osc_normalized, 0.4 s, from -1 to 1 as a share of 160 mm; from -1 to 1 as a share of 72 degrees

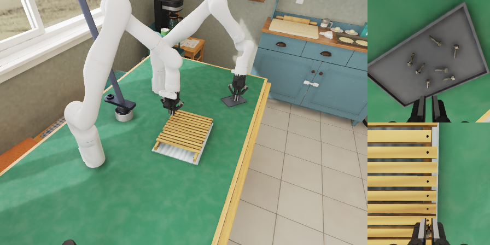R 274 67 95, 0 0 -100, -100 -8 0, 6. L 556 430 51, 11 -32 -94, 94 33 0, 8. Camera 678 -801 889, -26 69 -67, 92 40 5

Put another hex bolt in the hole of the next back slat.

[0.008, 0.008, -0.056, -0.001, 0.000, -0.006, 0.83, -0.002, -0.003, -0.103, -0.001, 0.002, 0.006, 0.79]
